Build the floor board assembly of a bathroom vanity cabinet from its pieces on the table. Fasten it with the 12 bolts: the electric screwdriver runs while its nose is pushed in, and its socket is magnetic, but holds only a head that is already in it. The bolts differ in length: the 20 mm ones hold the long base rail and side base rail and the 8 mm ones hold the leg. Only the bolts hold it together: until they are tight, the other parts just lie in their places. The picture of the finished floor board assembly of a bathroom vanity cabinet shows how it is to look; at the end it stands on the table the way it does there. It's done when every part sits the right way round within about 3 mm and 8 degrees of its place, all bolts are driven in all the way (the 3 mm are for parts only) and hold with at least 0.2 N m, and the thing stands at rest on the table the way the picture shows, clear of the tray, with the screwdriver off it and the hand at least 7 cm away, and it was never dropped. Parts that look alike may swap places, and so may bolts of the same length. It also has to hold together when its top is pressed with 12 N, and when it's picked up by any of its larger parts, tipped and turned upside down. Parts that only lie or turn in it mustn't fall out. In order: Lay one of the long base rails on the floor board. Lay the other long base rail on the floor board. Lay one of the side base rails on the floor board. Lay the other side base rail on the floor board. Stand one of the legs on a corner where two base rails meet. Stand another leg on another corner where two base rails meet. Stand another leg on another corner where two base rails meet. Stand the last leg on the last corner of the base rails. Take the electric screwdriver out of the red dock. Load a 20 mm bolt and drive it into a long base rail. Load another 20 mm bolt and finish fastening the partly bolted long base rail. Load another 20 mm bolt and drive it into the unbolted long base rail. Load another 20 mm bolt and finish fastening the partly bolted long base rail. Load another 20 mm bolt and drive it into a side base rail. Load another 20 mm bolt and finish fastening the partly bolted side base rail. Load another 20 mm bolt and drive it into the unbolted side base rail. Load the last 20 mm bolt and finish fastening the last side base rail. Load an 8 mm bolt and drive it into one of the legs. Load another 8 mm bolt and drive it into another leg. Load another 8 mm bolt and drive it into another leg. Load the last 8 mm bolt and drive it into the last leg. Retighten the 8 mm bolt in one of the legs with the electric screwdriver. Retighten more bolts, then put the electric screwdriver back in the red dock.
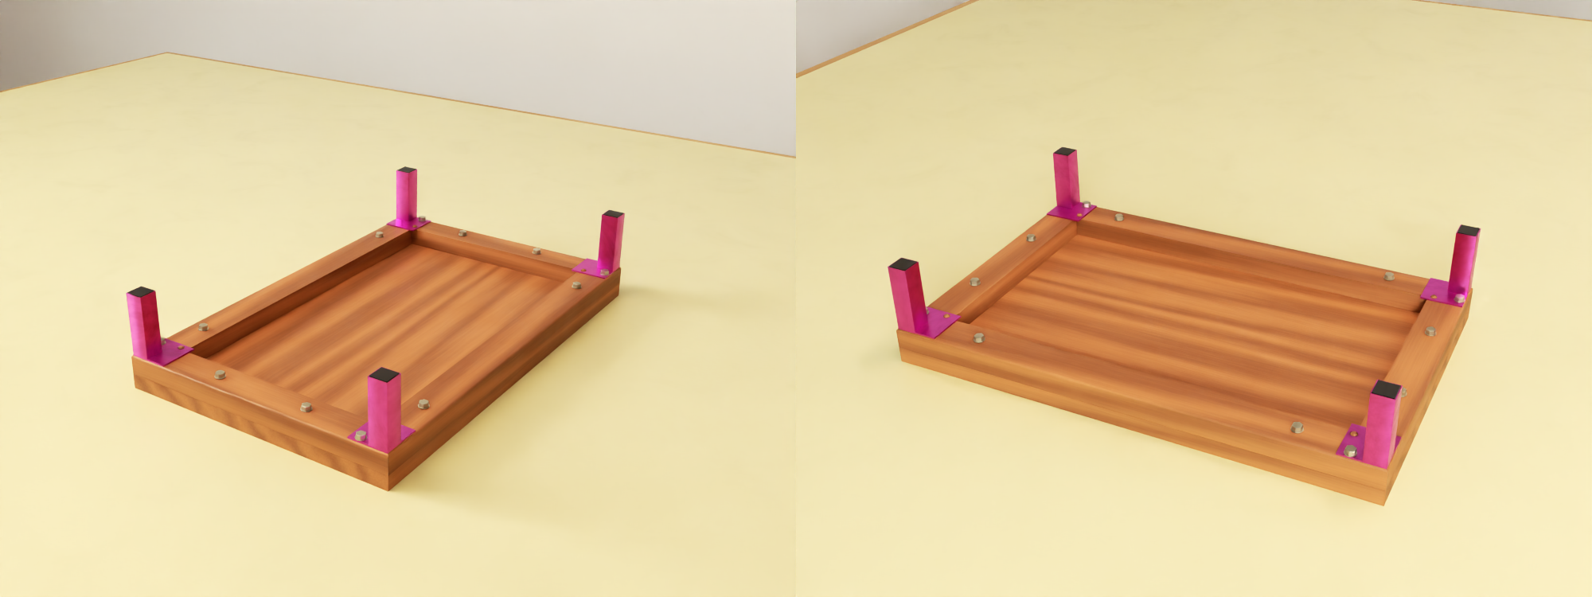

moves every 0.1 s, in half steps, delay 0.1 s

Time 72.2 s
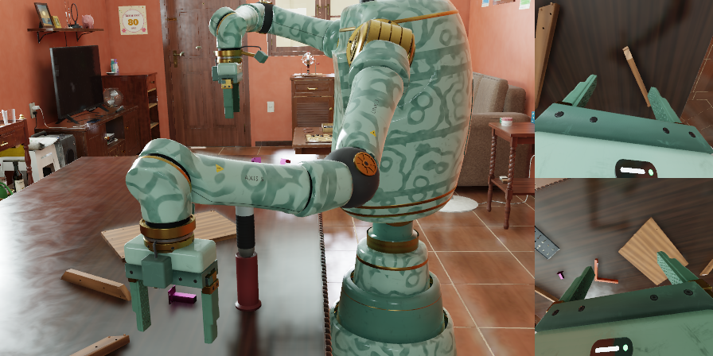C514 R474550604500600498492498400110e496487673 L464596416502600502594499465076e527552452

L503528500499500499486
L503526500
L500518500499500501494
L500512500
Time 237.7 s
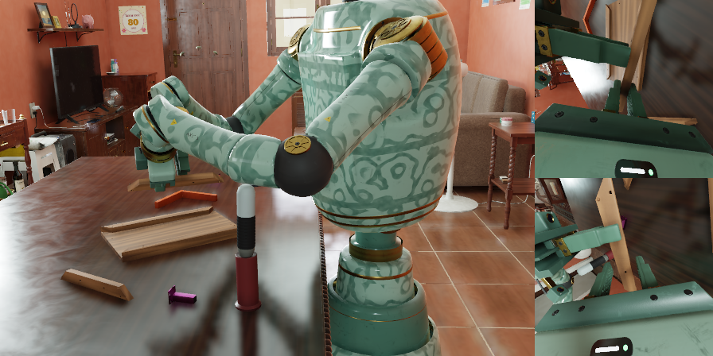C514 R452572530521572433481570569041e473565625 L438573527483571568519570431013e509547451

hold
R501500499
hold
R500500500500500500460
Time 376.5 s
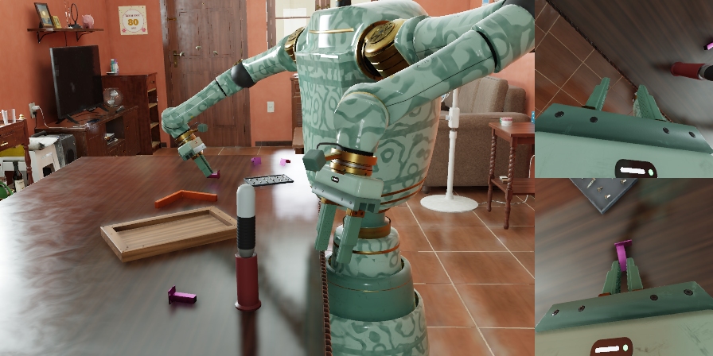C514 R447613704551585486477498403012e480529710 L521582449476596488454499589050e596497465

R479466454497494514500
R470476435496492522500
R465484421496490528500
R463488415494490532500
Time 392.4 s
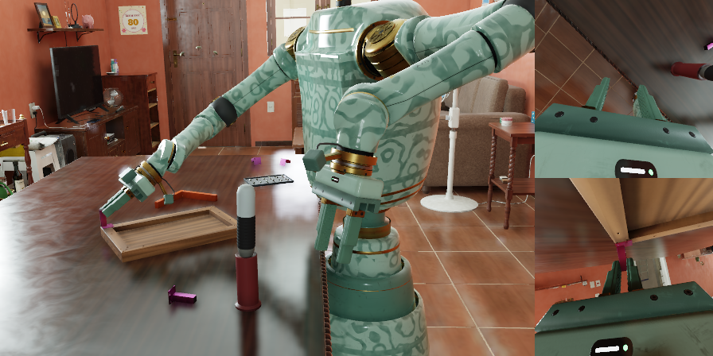C514 R392605578428554457551499414012e463555663 L521582449476596488454499589050e596497465

R500504500
R500506500
R501508501
R501510501
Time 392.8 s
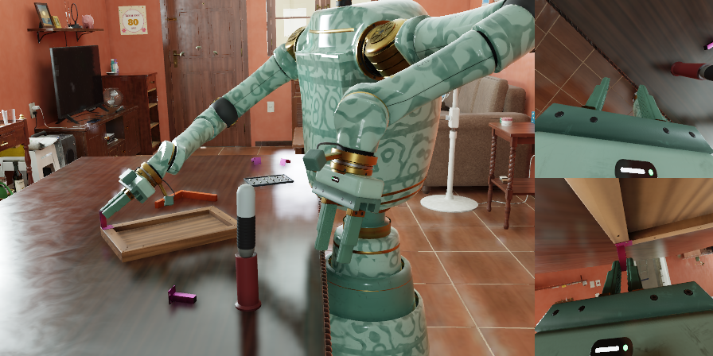C514 R392606578427554457551500414012e464556663 L521582449476596488454499589050e596497465

R500512500
R500500500500500500500
hold
hold
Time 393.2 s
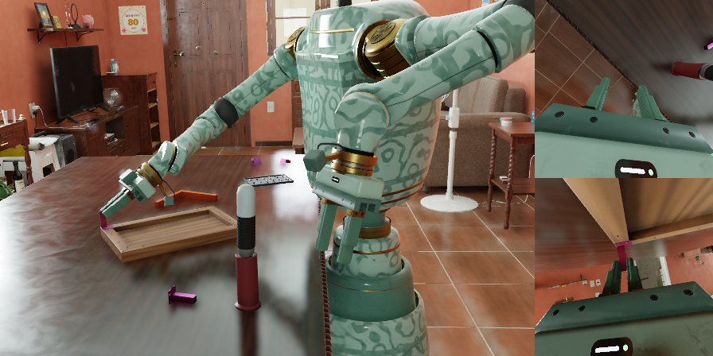C514 R392606578427553457551500414012e464556663 L521582449476596488454499589050e596497465

hold
hold
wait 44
R501500501501500499515
hold
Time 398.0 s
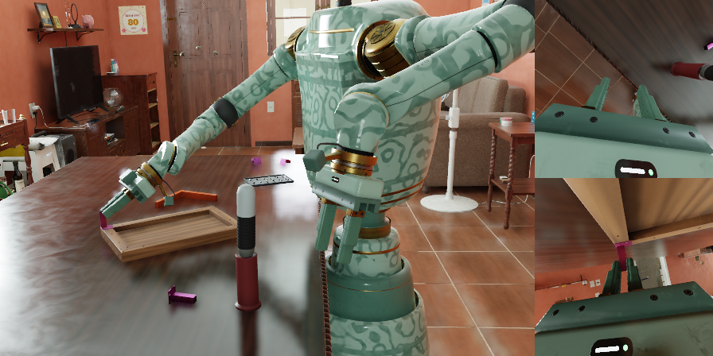C514 R392606578427553457551499414012e464556663 L521582449476596488454499589050e596497465

R500500500
hold
R500496500
R500492500
R500482500500500500507
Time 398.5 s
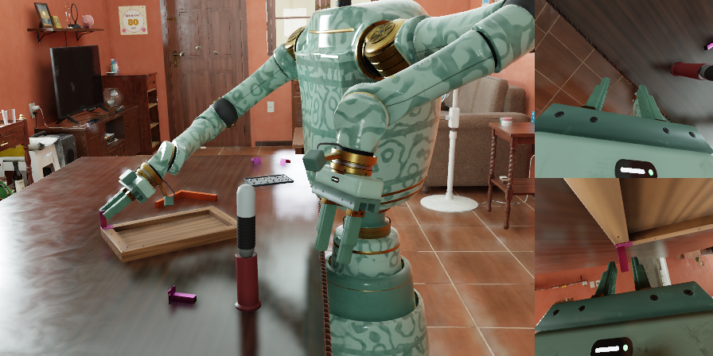C514 R392606578428554457551500414027e464556663 L521582449476596488454499589050e596497465

R500468500
R499454499500500500512
R499446501
R500450503500500500504
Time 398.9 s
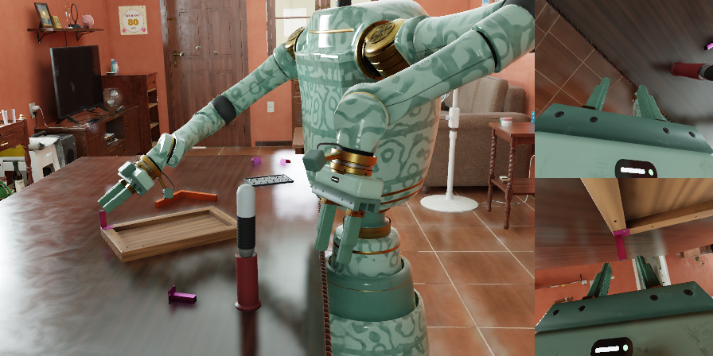C514 R392600578428554457551500414046e463553664 L521582449476596488454499589050e596497465

R500462500
R499478499
R500490500
hold
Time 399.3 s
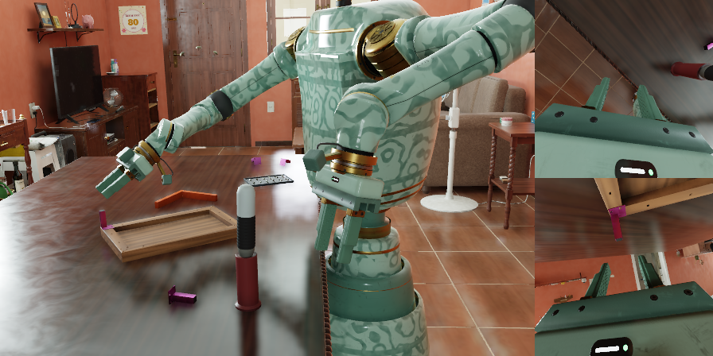C514 R392592578428554457551500414050e461550666 L521582449476596488454499589050e596497465

hold
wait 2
R500498500
Re496492501
hold
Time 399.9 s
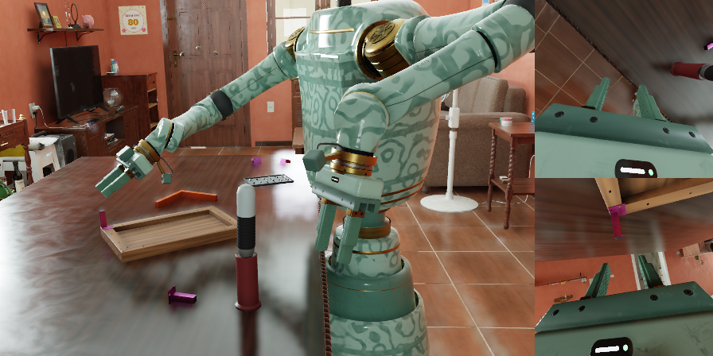C514 R392591578428554457551500414050e461550666 L521582449476596488454499589050e596497465

hold
hold
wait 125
R504500504497502497500
R511500512493504495500
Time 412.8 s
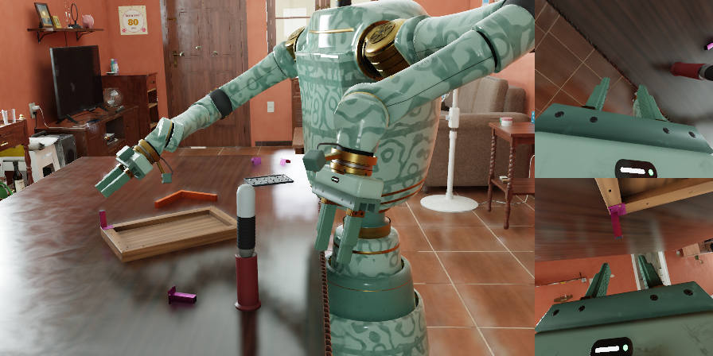C514 R392591578428554457551500414050e460549666 L521582449476596488454499589050e596497465

R526502525486508491500
R541504536481514485503
R553506549473518479500
R561508558467522473495
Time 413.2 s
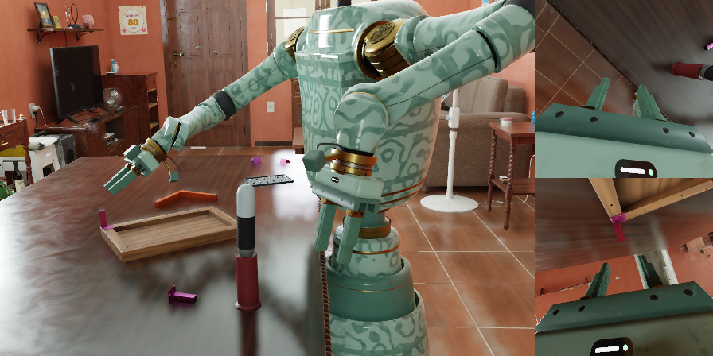C514 R397592583429555457545488411053e464552672 L521582449476596488454499589050e596497465

R567508564463524471500e546508574
R569506564463526471500
R569506564463526471500
R569508564462524470500
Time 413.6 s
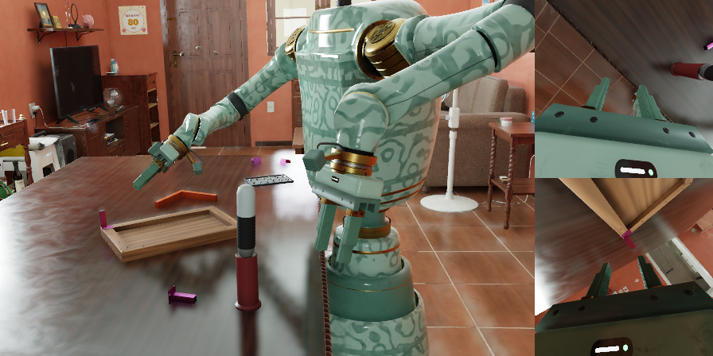C514 R412594596432558454523458412048e474554688 L521582449476596488454499589050e596497465

R567508564463524471500
R565508565463524471503e555472572
R566508567462526470500
R566510567462526470496
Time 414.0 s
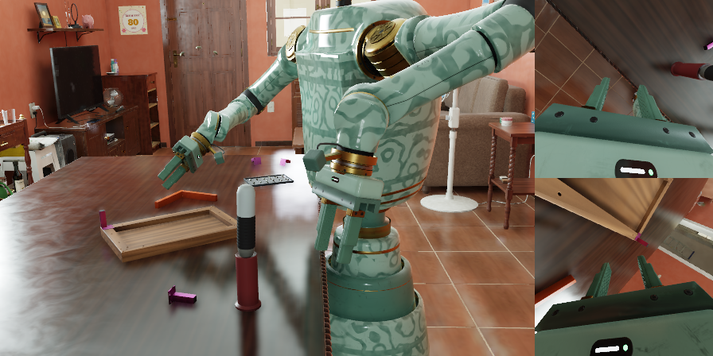C514 R427595610436559450495433426049e487551704 L521582449476596488454499589050e596497465

R568510568462526470500
R569508570463524471500
R560506556469520475500
R542504540477516481500
